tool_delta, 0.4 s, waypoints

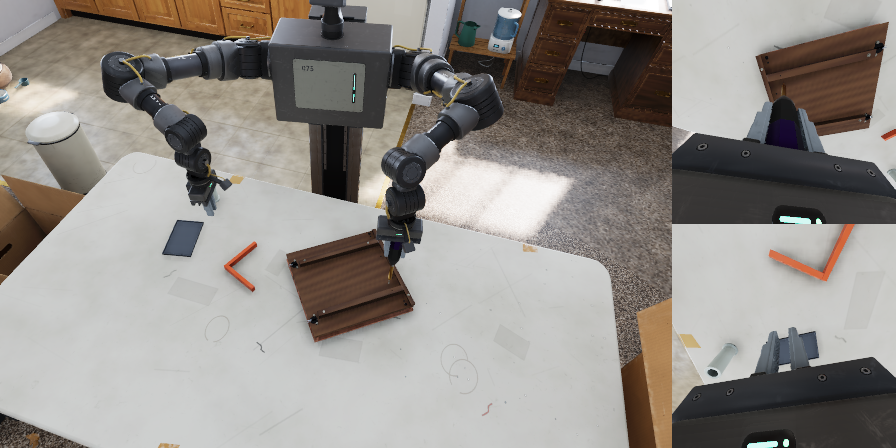R -374 999 903, 3 100 -1, -12 0 -99, 14. L 167 939 699, 0 100 1, -99 0 11, 33. Base. Camera 1166, 1 76 65, 100 -1 0

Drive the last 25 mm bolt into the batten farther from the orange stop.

R495500500501498500500 L506489507501501500467 B500500500
